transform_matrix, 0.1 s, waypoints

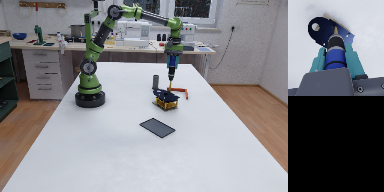R 454 -10 229, 0 0 -100, 97 -26 0, 35. Camera 222 -1189 571, 7 91 -41, 100 -5 4
matrix: 0.262 0.965 0.003 0.454 0.965 -0.262 0.000 -0.010 0.000 0.003 -1.000 0.229; gripper: 0.035

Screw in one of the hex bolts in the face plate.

matrix: 0.262 0.965 0.003 0.454 0.965 -0.262 -0.010 -0.010 -0.009 0.005 -1.000 0.226; gripper: 0.000
